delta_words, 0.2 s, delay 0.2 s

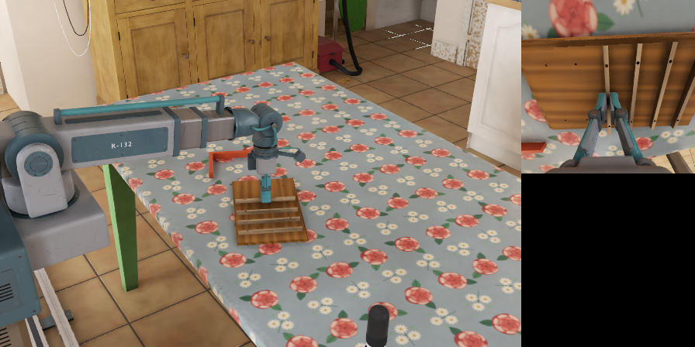R -2 881 1415, -1 100 0, 8 0 -100, 5. Base. Camera 914, -1 50 87, 100 2 0

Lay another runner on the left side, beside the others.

R down 7 away 1 tipaway 0 close 5 B500500500
